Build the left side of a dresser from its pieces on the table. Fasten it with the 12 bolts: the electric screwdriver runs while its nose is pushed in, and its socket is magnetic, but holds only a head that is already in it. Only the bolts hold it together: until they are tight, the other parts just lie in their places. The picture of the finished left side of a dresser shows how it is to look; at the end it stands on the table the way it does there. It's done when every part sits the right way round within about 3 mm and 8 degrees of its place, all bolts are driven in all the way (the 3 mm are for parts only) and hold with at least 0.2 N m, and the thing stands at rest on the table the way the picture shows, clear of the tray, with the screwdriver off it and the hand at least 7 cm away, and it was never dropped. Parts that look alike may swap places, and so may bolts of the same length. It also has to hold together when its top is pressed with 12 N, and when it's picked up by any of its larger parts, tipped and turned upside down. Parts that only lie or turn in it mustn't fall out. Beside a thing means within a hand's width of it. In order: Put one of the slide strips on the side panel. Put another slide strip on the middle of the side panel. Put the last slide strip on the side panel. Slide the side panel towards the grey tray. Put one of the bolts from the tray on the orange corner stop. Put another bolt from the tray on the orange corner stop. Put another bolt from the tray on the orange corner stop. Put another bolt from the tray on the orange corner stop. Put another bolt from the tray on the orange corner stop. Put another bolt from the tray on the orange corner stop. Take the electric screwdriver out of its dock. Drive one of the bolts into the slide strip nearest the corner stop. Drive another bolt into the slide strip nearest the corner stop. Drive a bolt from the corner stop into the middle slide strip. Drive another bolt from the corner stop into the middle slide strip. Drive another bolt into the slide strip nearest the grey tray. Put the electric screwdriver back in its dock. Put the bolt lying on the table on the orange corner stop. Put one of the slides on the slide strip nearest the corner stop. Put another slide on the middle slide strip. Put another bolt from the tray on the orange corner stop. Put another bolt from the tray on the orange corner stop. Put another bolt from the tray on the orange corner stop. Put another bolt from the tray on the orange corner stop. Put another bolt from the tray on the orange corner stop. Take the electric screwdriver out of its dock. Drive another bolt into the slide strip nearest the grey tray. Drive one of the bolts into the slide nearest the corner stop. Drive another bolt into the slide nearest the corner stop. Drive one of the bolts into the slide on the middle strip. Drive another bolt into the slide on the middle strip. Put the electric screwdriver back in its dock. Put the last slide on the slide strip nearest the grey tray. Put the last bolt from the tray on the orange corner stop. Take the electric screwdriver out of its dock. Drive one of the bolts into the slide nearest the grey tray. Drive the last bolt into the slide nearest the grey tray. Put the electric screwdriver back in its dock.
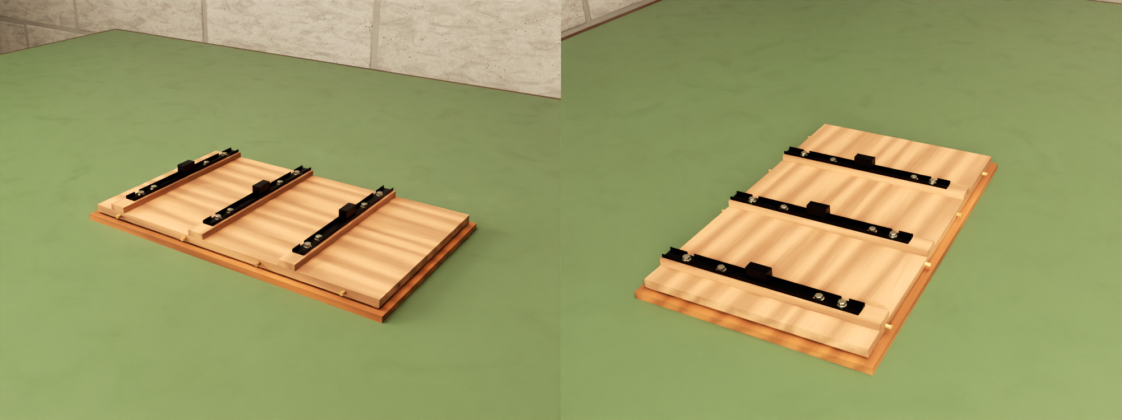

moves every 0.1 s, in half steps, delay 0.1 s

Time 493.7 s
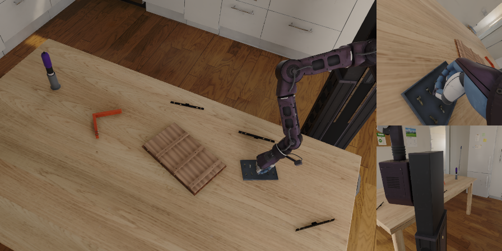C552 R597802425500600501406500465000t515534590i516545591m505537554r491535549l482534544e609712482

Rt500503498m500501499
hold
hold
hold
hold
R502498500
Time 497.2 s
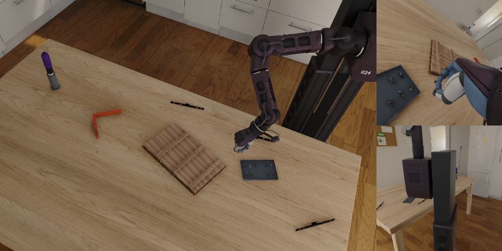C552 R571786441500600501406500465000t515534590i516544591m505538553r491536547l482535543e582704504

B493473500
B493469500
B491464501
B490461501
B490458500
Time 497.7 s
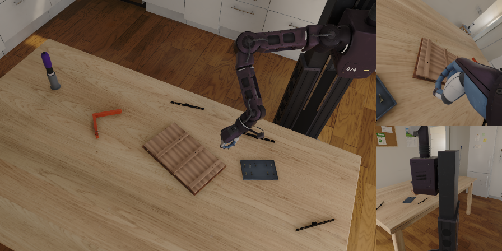C552 R557786444500600501406500465000t515534590i516544591m505538553r491536547l482535543e567704508

R502498502 B489455500
B488451500
B487449501
B487446500
B486444500
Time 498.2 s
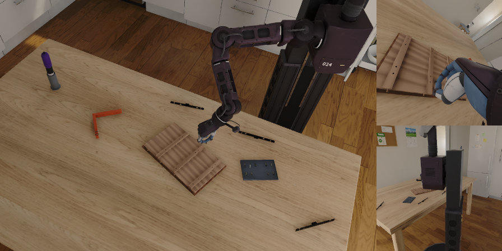C552 R533786451500600501406500465000t515534590i516544591m505538553r491536547l482535543e543704514

B486441500
Ri501495496 B486440501
B485438501
B484438500
Rt500502499i501496497 B484436500
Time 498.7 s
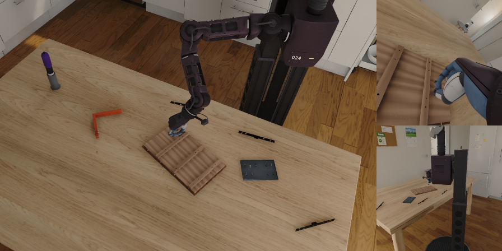C552 R503786458500600501406500465000t515534590i516544591m505538553r491536547l482535543e513704522

Rm500499501r500499501 B484435500
Rm500499502l500499501 B484435501
B484435501
Rr500500501 B484434501
B484435500
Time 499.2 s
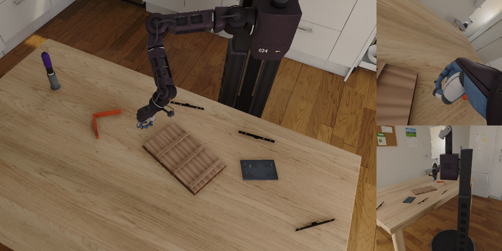C552 R469786467500600501406500465000t515534590i516544591m505537554r492535548l482535544e479704531

B484435500
Ri501495497 B485437500
Rt500503499r500500499 B485438501
Rm500501499l501501499 B485440501
Ri501495496r500501499 B485441500
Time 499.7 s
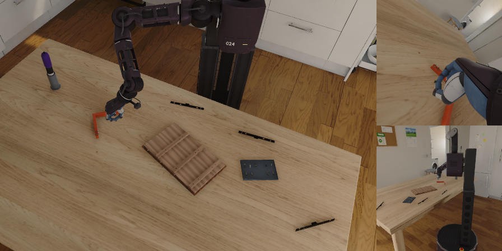C552 R439786475500600501406500465000t515534590i516544591m505537554r492535549l481534544e446704539

Rr500501499l500501499 B486444500
Rm500500499 B487445500
B487448501
B488450500
B489454500
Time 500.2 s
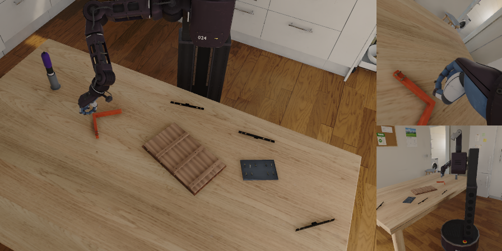C552 R407786483500600501407500464000t515534590i516544591m505538553r492536547l481535543e417704547

B490457500
B490461501
B491465500
B492469500
B493472500
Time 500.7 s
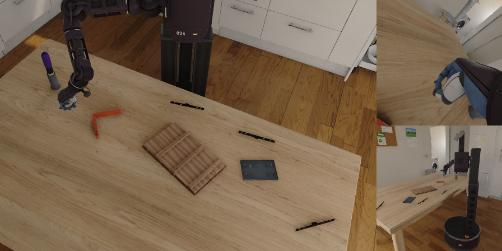C552 R385786489500600501407500464000t515534590i516544591m505538553r492536547l481535543e395704552

B494475501
B495480500
B496484500
B497488500
B498493500
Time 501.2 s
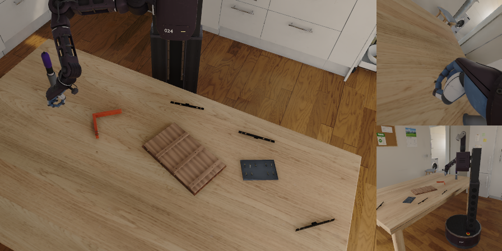C552 R373786492500600501407500464000t515534590i516544591m505538553r492536547l481535543e383704555

hold
hold
hold
hold
hold
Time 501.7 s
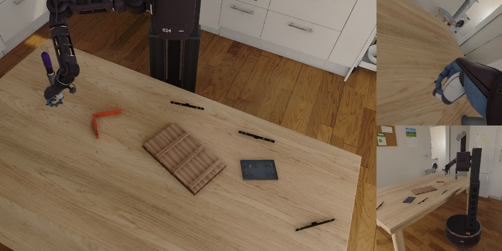C552 R372786492500600501407500464000t515534590i516544591m505538553r492536547l481535543e382704556

hold
hold
hold
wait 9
R512500495500490502500
R527502490500478502500
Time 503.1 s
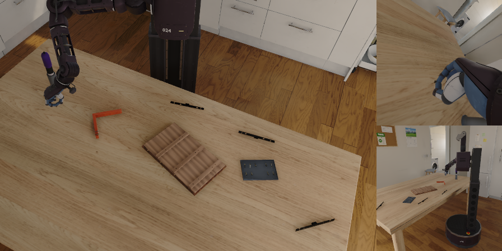C552 R372786492500600501407500464000t515534590i516544591m505538553r492536547l481535543e382704556

R543504483498462504500
R554504478498452504500
R562506475496444504500
R566508471496438504500
R568508471496438504500
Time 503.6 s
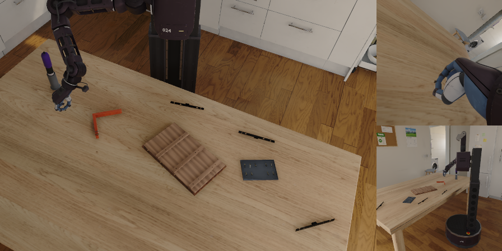C552 R383787487497600498426497433000t515534590i516544591m505538553r492536547l481535543e382704556

R570506471494436504500
R570506473494438504500
R568508473494438502500
R566508473494438502500
R564508473492438501500
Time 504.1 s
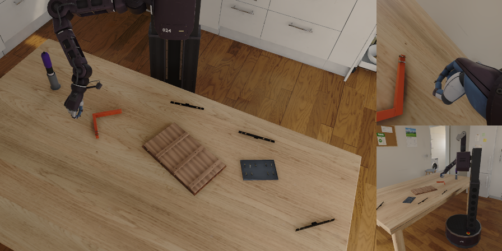C552 R400789480496600492470491405000t515534590i516544591m505538553r492536547l481535543e382706554

R562508475492440499500
R558506476494444500500
R552504480494450500500
R543504483494458500500
R533514488496470498500
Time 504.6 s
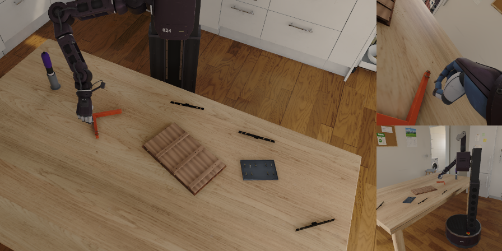C552 R413791475501599486516486402000t515534590i516544591m505538553r492536547l481535543e383710550

R523526490498480498500
R510530495
R504526498500496500500
R502514500
R502506500
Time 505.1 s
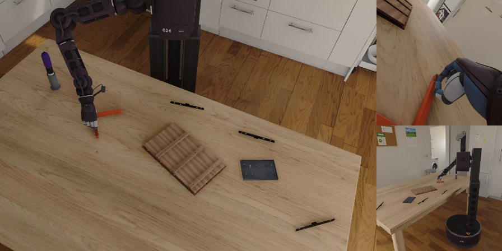C552 R417797473504599485528485405000t515534590i516544591m505538553r492536547l481535543e385714547

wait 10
R502500500
R502504500
R502508500
R502510500
R502508500
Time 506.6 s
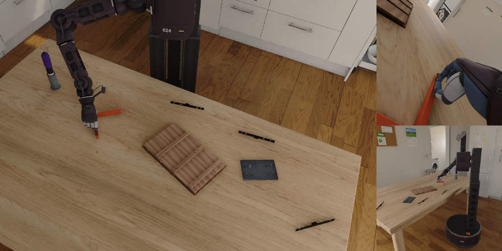C552 R417798473504599485528484405000t515534590i516544591m505538553r492536547l481535543e385715546

R502506500
hold
R502502500
hold
hold
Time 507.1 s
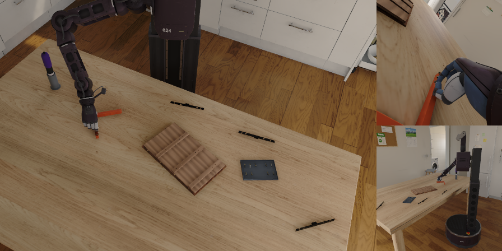C552 R417800473504599485528484405000t515534590i516544591m505538553r492536547l481535543e386716546

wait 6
R502500500
R502502500
R502504500
R500504500
R498502500t500503500
R496502500
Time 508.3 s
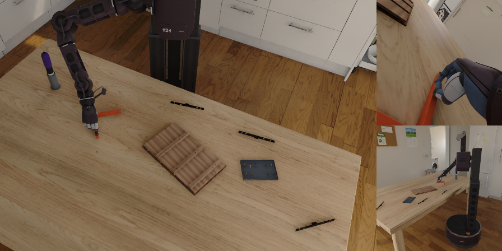C552 R417800473504599485528484405000t515534590i516544591m505538553r492536547l481535543e386717546

R494502498
Ri501494496
hold
hold
hold
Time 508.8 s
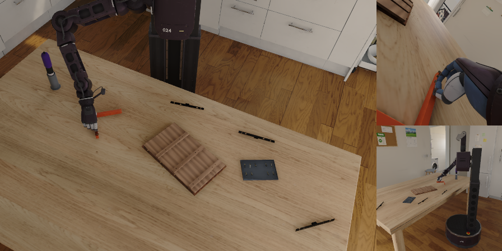C552 R416800473504599485528484405000t515534590i516544591m505538553r492536547l481535543e386717546

R498502500
Re500508506
hold
Rt500502500i501495497
Rt500501500i501496498
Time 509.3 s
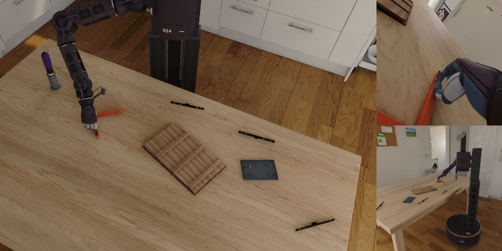C552 R416800473504599485528484405000t515534590i516544591m505538553r492536547l481535543e386717547

Ri500498499
Rt500499500i500501500
Rt500497500i500503500
Rt500496500i500504500
hold
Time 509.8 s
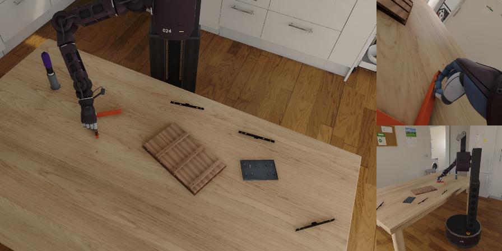C552 R416800473504599485528485405000t515534589i516546591m505538553r492536547l481535543e386717547

R502500500
Rt499496502
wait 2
Rt500496502
R500492500
R500484500t500496502
R494476500
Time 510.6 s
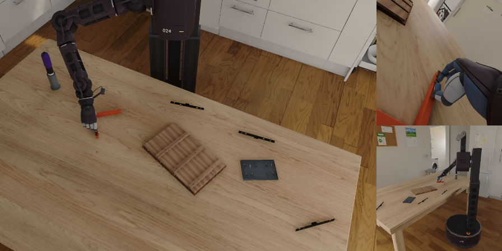C552 R416799473504599485528485405002t515529590i516549591m505538553r492536547l481535543e385717547

R486474499t500501500m500499504r500500503l500500502
R482476501i499501500m500498506r500498505l501498504
R486480501m500499507r500499503l501498505
R492486501m500500505r500498505l500499503
Rm500500502r500499504l500500502
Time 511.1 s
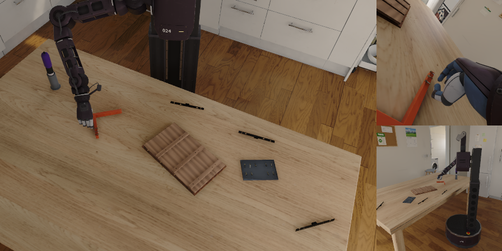C552 R413795473504599485528484405001t515529591i515550591m505536558r492535551l482534546e384712548

Rm500500502r500499503
R502500500m500500502r500500502l501499502
Rt500499500
Rl500500501
Rl500500501
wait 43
R502494500
R502484500
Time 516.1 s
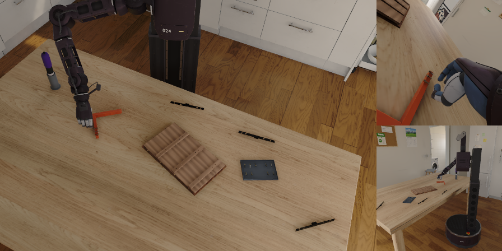C552 R412794473504599485528485405002t515529591i515550592m505536562r492534556l482533550e384712548

R502474500
R502470502
R502472502
R504476500
R502484500
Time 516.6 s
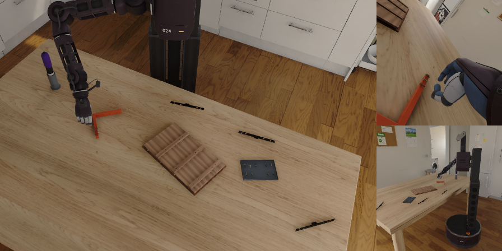C552 R412789473504599485528485405002t515529591i515550591m505536562r492534556l482533550e383708550

hold
hold
hold
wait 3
B500501500
B501505500
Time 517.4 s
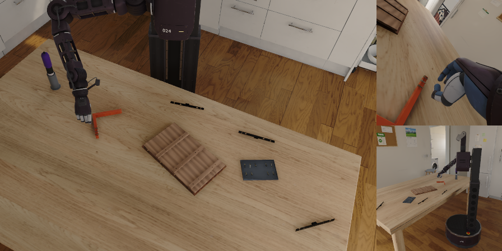C552 R412787473504599485528485405002t515529591i515550591m505536562r492534556l482533550e383707550

B503510500
B505516500
B506521500
B507526500
B508531500
